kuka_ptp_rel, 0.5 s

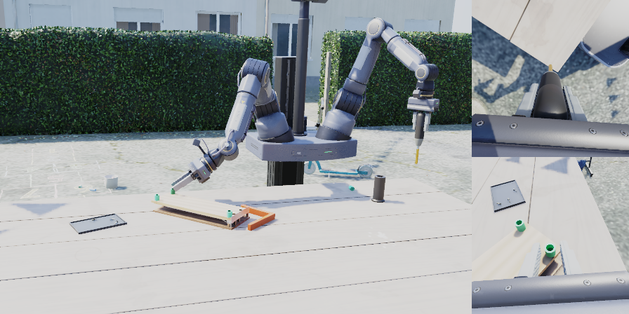R joints 15 57 -34 84 -91 37 -39, 450 -652 66, 0 -84 -55, -100 0 0, 29. L joints -18 10 -41 107 -14 58 -78, 375 370 231, 0 0 -100, -88 -47 0, 36. Torso joints 512. Base. Camera 1974 -861 538, -94 26 -23, 26 96 2

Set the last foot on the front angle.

R: PTP_REL {A1 -9.12, A2 -8.71, A3 2.27, A4 14.53, A5 -0.16, A6 0.29, A7 17.82}
L: GRIP(19.6)
